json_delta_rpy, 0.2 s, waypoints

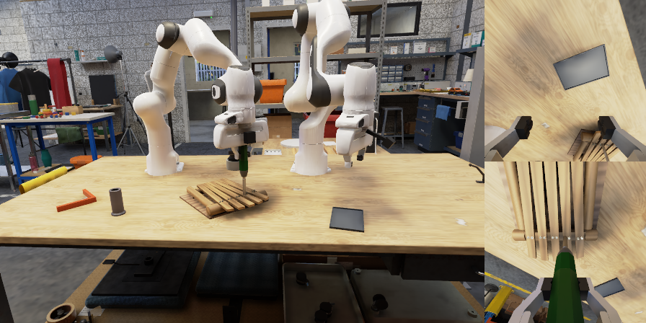R 469 88 188, 1 0 -100, -65 76 0, 29. L 520 440 180, -1 0 -100, 82 -57 0, 80. Camera 1460 198 436, -96 -11 -26, -10 99 -4

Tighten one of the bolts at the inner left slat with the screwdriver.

{"right": {"position": {"x": 0.0, "y": -0.1, "z": 1.0}, "rotation": {"roll": 0.2, "pitch": 0.1, "yaw": 0.0}, "grip": 0.00}, "left": {"position": {"x": 0.0, "y": -0.1, "z": -0.1}}}
